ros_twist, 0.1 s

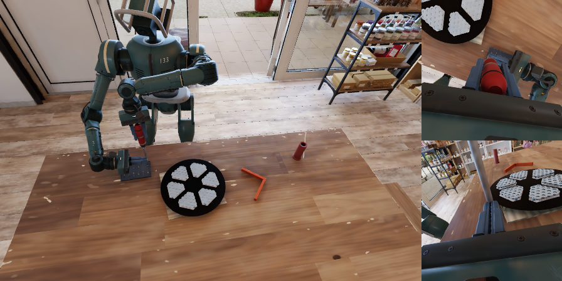R 471 -12 101, -23 96 -14, 97 24 0, 2. L 472 0 276, 24 10 -97, 38 -93 0, 30. Base. Camera 1100 282 983, -66 1 -75, -2 100 4

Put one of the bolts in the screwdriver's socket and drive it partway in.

right_twist: {linear: {x: 0.000, y: 0.000, z: 0.000}, angular: {x: 0.00, y: 0.00, z: 0.00}}
right_gripper: {position: 0.000}
left_twist: {linear: {x: -0.003, y: -0.003, z: -0.001}, angular: {x: 0.01, y: 0.04, z: -1.23}}
left_gripper: {position: 0.000}
cmd_vel: {linear: {x: 0.000, y: 0.000}, angular: {z: 0.00}}
